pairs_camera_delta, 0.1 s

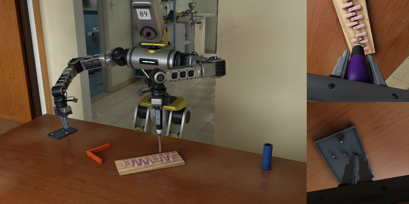R -496 138 2019, 15 95 28, 73 8 -68, 7. L 27 83 1613, 3 94 33, 20 -33 92, 34. Base. Camera 829, -2 -94 -33

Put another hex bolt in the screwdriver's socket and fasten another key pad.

R: position x=-30 y=-1 z=+25 rotation rx=+1.9 ry=-7.2 rz=+3.9 grip=+2 | L: position x=+0 y=-1 z=+0 grip=-10 | base forward=+0 left=+0 turn_left=+0.0
